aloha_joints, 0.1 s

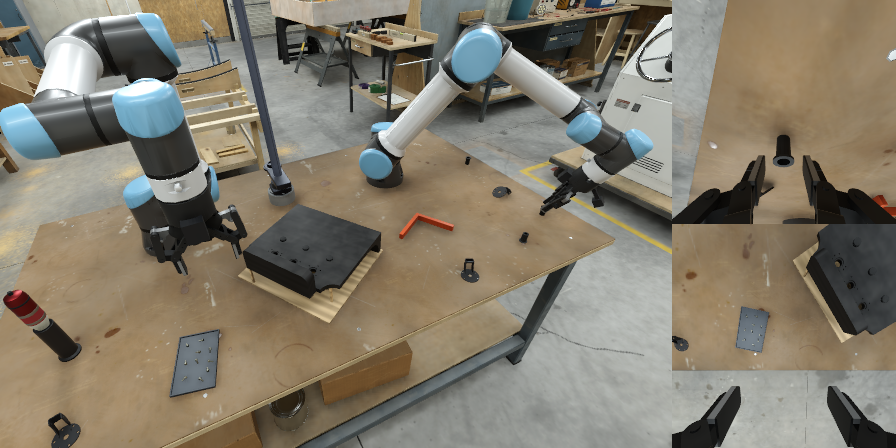R joints 2 5 90 95 90 2, 583 -267 309, 0 0 -100, 0 100 0, 85. L joints -47 37 83 93 98 -15, 526 772 49, -41 -24 -88, 50 -86 1, 40. Camera 1076 -218 724, -72 29 -63, 41 91 -5
[-0.825, 0.646, 1.451, 1.630, 1.707, -0.267, 0.47, 0.035, 0.089, 1.576, 1.665, 1.571, 0.035, 1.00]

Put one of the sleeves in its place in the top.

[-0.825, 0.645, 1.450, 1.628, 1.707, -0.267, 0.00, 0.035, 0.089, 1.576, 1.665, 1.571, 0.034, 1.00]
